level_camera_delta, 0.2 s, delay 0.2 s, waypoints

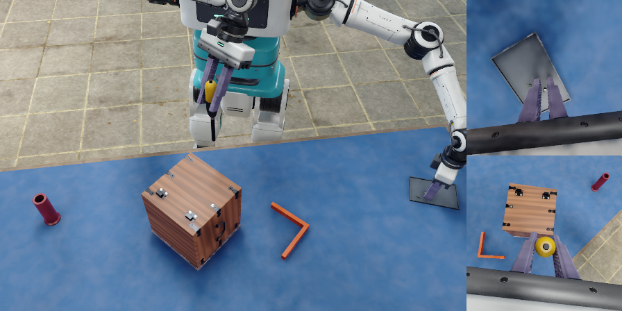R -58 702 737, -31 89 -34, -74 0 67, 30. L 627 1076 721, 0 100 0, -54 0 -84, 12. Base. Camera 1091, 0 78 63, 100 -1 0

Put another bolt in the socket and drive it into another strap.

R500500500500500500470 L485484513500513500497 B500500500
